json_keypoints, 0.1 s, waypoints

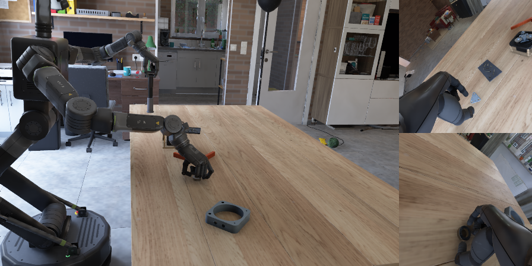R 609 -476 3, 0 0 -100, 86 -52 0, 25, tips 17 19 106, 16 74 107, 7 43 74, -10 40 66, -21 39 59. L 489 285 273, 0 0 -100, -94 35 0, 13, tips 15 -27 124, 16 -68 126, 6 -43 74, -10 -40 66, -21 -39 60. Base. Camera 368 -1547 536, 21 93 -31, 98 -20 5
{"right": {"points": [609.2, -476.1, 123.1, 589.7, -464.4, 3.2, 628.0, -487.5, 3.0], "thumb": [16.6, 19.1, 106.4], "index": [16.4, 74.2, 107.2], "middle": [6.6, 43.4, 74.4], "ring": [-10.0, 40.1, 65.9], "little": [-21.4, 39.0, 59.3]}, "left": {"points": [489.6, 284.3, 393.0, 473.7, 290.4, 273.1, 504.8, 278.9, 272.9], "thumb": [15.2, -27.1, 124.4], "index": [15.6, -67.5, 125.8], "middle": [6.0, -43.2, 74.0], "ring": [-9.5, -39.8, 65.6], "little": [-21.4, -38.8, 59.9]}, "base": [0.0, 0.0, 0.000]}

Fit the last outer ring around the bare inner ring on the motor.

{"right": {"points": [608.7, -475.8, 118.0, 589.2, -464.0, -2.0, 627.8, -487.2, -2.1], "thumb": [16.5, 18.9, 106.5], "index": [16.9, 74.8, 107.2], "middle": [6.6, 43.4, 74.5], "ring": [-10.1, 40.1, 65.3], "little": [-20.9, 39.1, 58.8]}, "left": {"points": [489.7, 284.8, 392.8, 473.9, 290.8, 272.9, 504.8, 279.4, 272.7], "thumb": [15.3, -27.0, 124.4], "index": [15.5, -67.3, 125.7], "middle": [6.7, -43.5, 73.3], "little": [-21.1, -38.8, 59.1]}, "base": [0.1, -0.1, 0.000]}
